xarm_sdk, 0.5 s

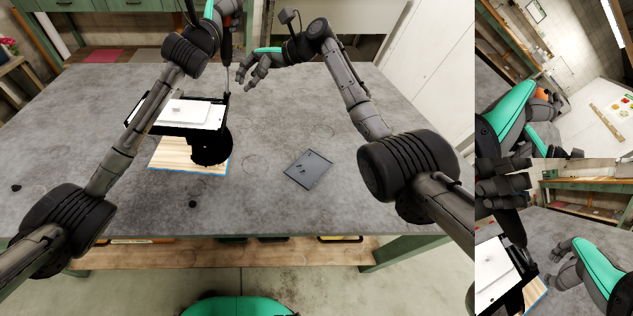R 679 -29 224, -25 61 -75, 92 39 2, 31, tips 15 24 124, 24 69 125, 6 70 126, -10 40 66, -21 39 59. L 680 -40 413, 45 -89 8, -89 -46 -9, 0, tips 36 -64 103, 20 -36 70, 5 -35 70, -9 -32 64, -22 -32 59. Base. Camera 137 -1 530, 64 -1 -77, -1 -100 0
right.set_servo_cartesian([678.9, -29.3, 223.7, 178.8, -41.5, 114.0])
right.set_gripper_position(273)
right.move_thumb(15.0, 23.8, 124.5)
right.move_index(23.8, 69.4, 125.1)
right.move_middle(6.2, 69.9, 125.5)
right.move_ring(-9.6, 40.0, 65.6)
right.move_little(-20.8, 39.1, 59.4)
left.set_servo_cartesian([680.3, -39.9, 413.4, -47.9, -83.2, 165.0])
left.set_gripper_position(0)
left.move_thumb(35.6, -63.5, 102.7)
left.move_index(19.8, -36.3, 70.1)
left.move_middle(5.3, -34.9, 69.7)
left.move_ring(-9.1, -31.8, 63.6)
left.move_little(-22.0, -31.9, 59.2)
base.move(0.0, 0.0, 0.0)

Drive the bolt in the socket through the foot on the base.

right.set_servo_cartesian([678.4, -29.3, 223.8, 178.8, -41.5, 114.0])
right.set_gripper_position(271)
right.move_thumb(15.2, 24.1, 124.4)
right.move_index(23.8, 69.1, 125.1)
right.move_middle(6.2, 69.8, 125.5)
right.move_ring(-9.6, 39.9, 65.5)
right.move_little(-21.5, 39.1, 58.8)
left.set_servo_cartesian([679.9, -40.1, 410.2, -50.2, -83.4, 167.3])
left.move_thumb(34.3, -65.0, 102.2)
left.move_index(20.9, -46.2, 56.0)
left.move_middle(6.3, -42.9, 57.7)
left.move_ring(-9.2, -44.7, 55.5)
left.move_little(-22.1, -41.9, 48.3)
